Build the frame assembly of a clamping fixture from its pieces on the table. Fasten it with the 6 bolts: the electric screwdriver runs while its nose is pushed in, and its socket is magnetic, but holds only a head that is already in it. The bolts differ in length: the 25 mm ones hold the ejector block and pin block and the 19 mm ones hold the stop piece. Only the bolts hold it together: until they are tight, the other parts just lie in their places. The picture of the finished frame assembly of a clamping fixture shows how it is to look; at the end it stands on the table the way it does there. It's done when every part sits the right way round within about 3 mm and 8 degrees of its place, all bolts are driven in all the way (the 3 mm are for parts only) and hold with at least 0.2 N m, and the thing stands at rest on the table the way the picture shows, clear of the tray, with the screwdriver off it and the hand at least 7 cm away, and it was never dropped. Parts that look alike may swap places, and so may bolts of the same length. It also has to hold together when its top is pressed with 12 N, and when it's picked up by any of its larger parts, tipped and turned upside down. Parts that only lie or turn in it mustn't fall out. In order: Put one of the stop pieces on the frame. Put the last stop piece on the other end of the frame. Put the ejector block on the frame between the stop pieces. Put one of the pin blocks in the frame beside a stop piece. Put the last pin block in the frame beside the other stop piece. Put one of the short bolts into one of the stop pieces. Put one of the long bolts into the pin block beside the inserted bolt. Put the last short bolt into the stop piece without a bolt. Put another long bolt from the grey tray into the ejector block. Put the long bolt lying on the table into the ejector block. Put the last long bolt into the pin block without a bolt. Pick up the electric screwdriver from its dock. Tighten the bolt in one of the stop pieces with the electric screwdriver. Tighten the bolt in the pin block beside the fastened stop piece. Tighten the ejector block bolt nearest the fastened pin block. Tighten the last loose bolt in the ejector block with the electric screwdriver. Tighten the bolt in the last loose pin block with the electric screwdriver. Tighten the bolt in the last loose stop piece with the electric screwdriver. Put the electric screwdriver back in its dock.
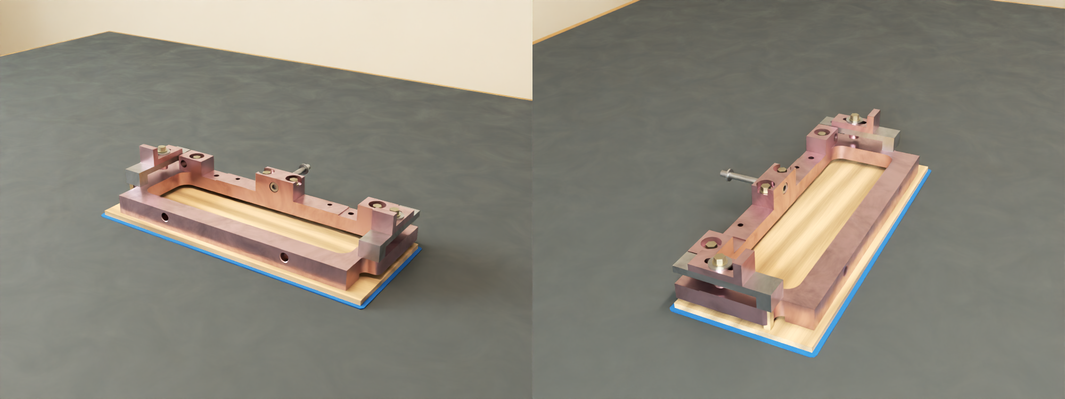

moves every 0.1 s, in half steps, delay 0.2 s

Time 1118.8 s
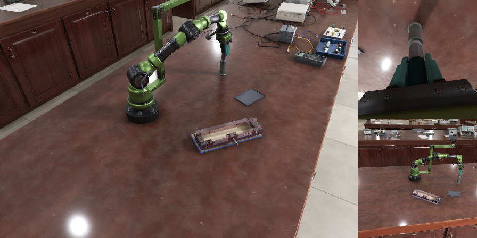C539 R567662611523597511457500590034e509602541

hold
hold
hold
hold
R500504500500500500520
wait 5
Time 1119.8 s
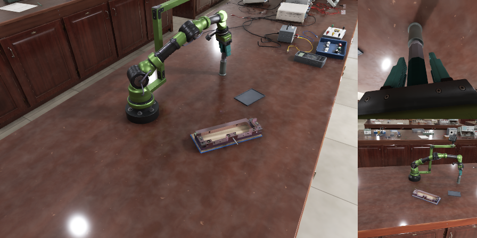C539 R566663611523597511457500590054e509602541

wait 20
R500492500
R500482500
R500466500
R500454500
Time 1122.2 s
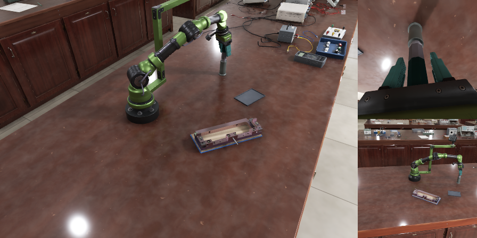C539 R567662611523597511457500590054e509602541

R500442500
R501436499
R501442499
R500454497
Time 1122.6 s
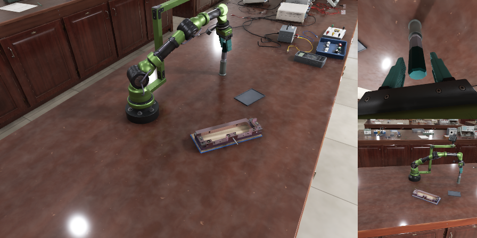C539 R567653611523597511457500590054e507599542

R500468497
R499480501
R500492503
R501498501
